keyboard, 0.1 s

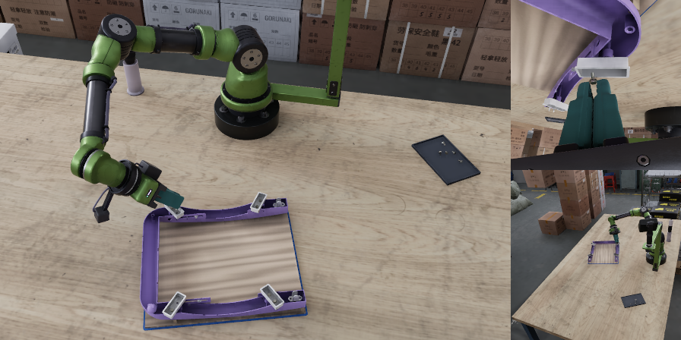R -169 881 780, 58 76 28, -64 22 74, 6. Camera 961, 0 71 70, 100 0 0

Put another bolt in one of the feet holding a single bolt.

> d1 f2
